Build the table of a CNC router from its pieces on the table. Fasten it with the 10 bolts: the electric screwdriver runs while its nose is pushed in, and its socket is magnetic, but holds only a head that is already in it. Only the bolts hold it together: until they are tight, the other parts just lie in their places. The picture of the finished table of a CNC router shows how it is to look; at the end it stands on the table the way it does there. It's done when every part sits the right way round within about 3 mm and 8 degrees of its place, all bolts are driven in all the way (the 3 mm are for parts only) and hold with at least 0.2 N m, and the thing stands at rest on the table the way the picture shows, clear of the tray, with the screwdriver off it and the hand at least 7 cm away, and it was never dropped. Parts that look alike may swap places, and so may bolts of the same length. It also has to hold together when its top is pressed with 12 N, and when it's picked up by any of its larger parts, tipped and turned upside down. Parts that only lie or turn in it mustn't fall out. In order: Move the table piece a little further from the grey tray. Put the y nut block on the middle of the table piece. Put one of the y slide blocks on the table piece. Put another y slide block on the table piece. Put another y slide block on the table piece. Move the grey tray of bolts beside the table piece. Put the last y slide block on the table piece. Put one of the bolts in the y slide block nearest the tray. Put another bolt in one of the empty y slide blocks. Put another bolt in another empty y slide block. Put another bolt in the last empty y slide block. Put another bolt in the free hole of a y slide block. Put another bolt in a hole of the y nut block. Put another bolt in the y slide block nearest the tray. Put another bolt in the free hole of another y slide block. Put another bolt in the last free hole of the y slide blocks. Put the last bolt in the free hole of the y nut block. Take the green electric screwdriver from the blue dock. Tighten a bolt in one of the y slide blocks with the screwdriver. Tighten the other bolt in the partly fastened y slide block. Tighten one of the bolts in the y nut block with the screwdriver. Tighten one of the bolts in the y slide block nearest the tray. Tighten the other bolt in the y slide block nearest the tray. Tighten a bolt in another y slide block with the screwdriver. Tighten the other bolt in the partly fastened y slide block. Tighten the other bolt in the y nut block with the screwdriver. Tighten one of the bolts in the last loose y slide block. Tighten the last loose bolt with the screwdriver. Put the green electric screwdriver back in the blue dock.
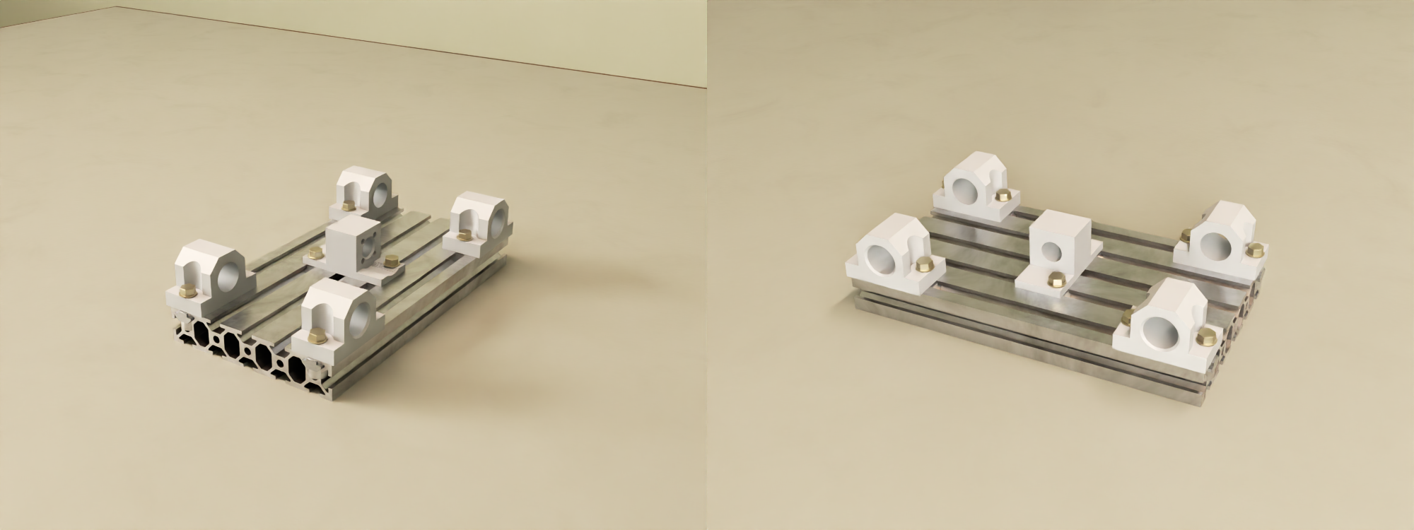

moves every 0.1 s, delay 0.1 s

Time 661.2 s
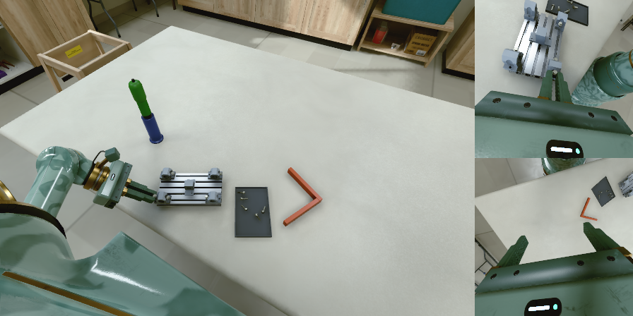C552 R578537275499600501412499548110e621500219 L444640324576564499502495400008e407603253

hold
hold
hold
hold
hold
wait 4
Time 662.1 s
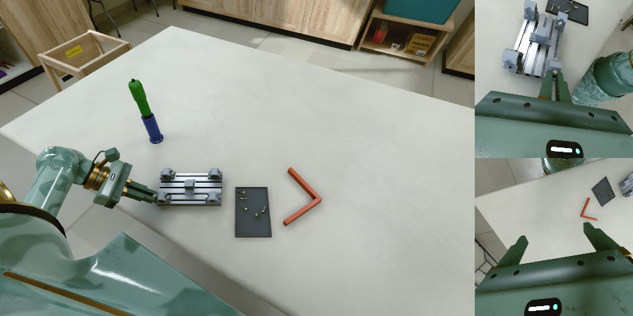C552 R578537275499600501412499548110e621500219 L444640324576564499502495400008e407603253

hold
hold
hold
hold
hold
hold
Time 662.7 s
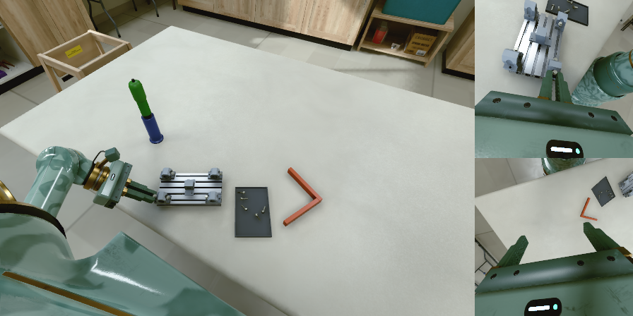C552 R578537275499600501412499548110e621500219 L444640324576564499502495400008e407603253

hold
hold
hold
hold
hold
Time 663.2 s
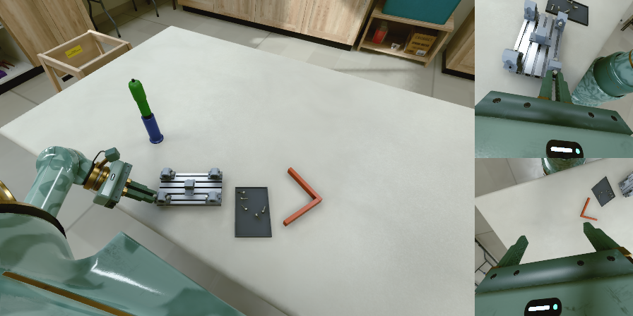C552 R578537275499600501412499548110e621500219 L444640324576564499502495400008e407603253

hold
hold
hold
hold
hold
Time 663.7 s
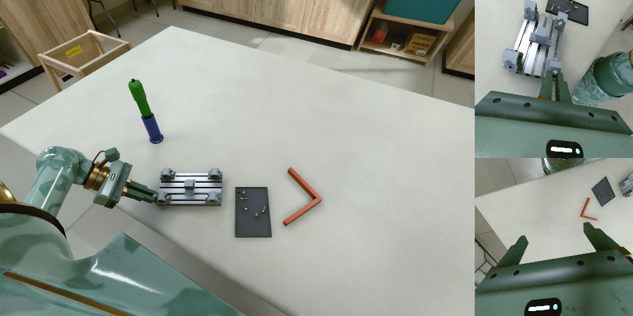C552 R578537275499600501412499548110e621500219 L444640324576564499502495400008e407603253

hold
hold
hold
hold
hold
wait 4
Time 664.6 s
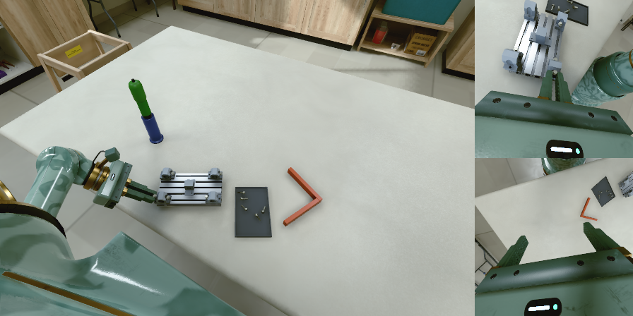C552 R578537275499600501412499548110e621500219 L444640324576564499502495400008e407603253

hold
hold
hold
hold
hold
